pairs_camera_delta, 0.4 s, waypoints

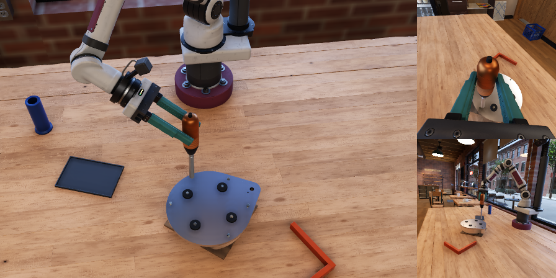R -37 -16 946, 82 53 20, -31 72 -62, 35. Camera 954, 0 -64 -77

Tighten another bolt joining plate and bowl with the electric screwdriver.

position x=+0 y=-3 z=+8 rotation rx=+0.1 ry=+0.0 rz=-0.1 grip=-10
